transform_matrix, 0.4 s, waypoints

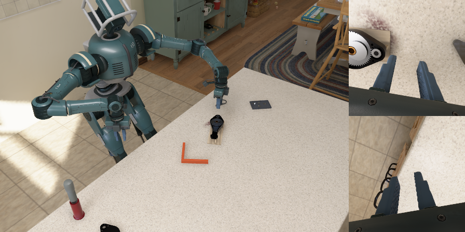R 349 -282 132, 0 1 -100, 79 61 0, 24. L 537 282 91, -1 -2 -100, -34 94 -2, 34. Base. Camera 1374 -1027 1199, -53 59 -61, 76 65 -4
right matrix: -0.612 0.791 -0.005 0.349 0.791 0.612 0.013 -0.282 0.013 0.004 -1.000 0.132; gripper: 0.024
left matrix: -0.939 -0.344 -0.011 0.537 -0.344 0.939 -0.022 0.282 0.017 -0.017 -1.000 0.091; gripper: 0.034
base: 0.000 0.000 0.000

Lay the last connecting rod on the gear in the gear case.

right matrix: -0.612 0.791 -0.004 0.349 0.791 0.612 0.012 -0.282 0.013 0.004 -1.000 0.132
left matrix: -0.695 -0.719 -0.006 0.511 -0.719 0.694 -0.032 0.335 0.028 -0.018 -0.999 0.082; gripper: 0.040
